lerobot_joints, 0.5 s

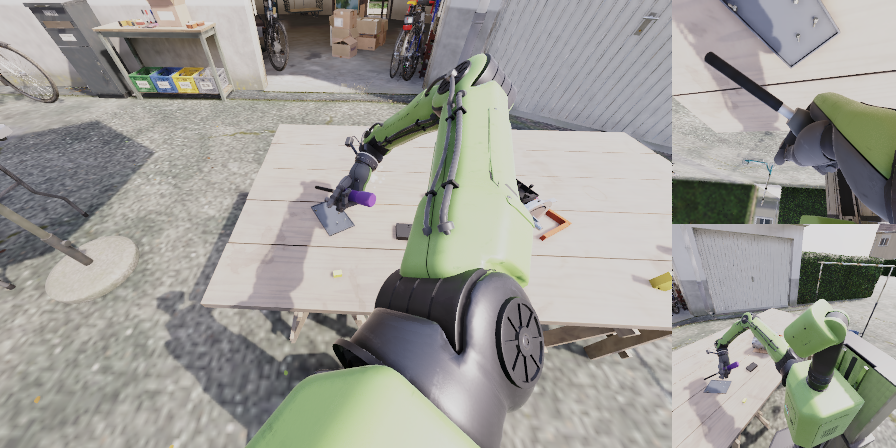R joints -50 114 77 83 -120, 402 -360 168, 9 99 9, -25 11 -96, 0, tips 10 57 120, 19 43 118, 5 46 75, -9 35 63. Torso joints 589. Base. Head -48 50. Camera 102 -58 580, 43 -48 -77, -74 -67 0
{"j1.pos": -50.3, "j2.pos": 114.2, "j3.pos": 77.0, "j4.pos": 82.9, "j5.pos": -119.9, "grip.pos": 0, "thumb_x.pos": 9.7, "thumb_y.pos": 57.2, "thumb_z.pos": 120.2, "index_x.pos": 19.1, "index_y.pos": 43.4, "index_z.pos": 117.8, "middle_x.pos": 5.4, "middle_y.pos": 46.0, "middle_z.pos": 74.6, "ring_x.pos": -9.2, "ring_y.pos": 34.8, "ring_z.pos": 62.9, "t1.pos": 589.0, "forward.pos": 0.0, "left.pos": 0.0, "turn_left.pos": 0.0, "pan.pos": -48.0, "tilt.pos": 49.9}

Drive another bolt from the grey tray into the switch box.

{"j1.pos": -50.8, "j2.pos": 114.0, "j3.pos": 77.2, "j4.pos": 82.4, "j5.pos": -120.3, "grip.pos": 0, "thumb_x.pos": 21.6, "thumb_y.pos": 83.1, "thumb_z.pos": 105.2, "index_x.pos": 20.9, "index_y.pos": 34.2, "index_z.pos": 112.6, "middle_x.pos": 5.8, "middle_y.pos": 45.2, "middle_z.pos": 71.9, "ring_x.pos": -9.3, "ring_y.pos": 36.8, "ring_z.pos": 60.8, "t1.pos": 559.8, "forward.pos": 0.0, "left.pos": 0.0, "turn_left.pos": 0.0, "pan.pos": -47.9, "tilt.pos": 50.0}
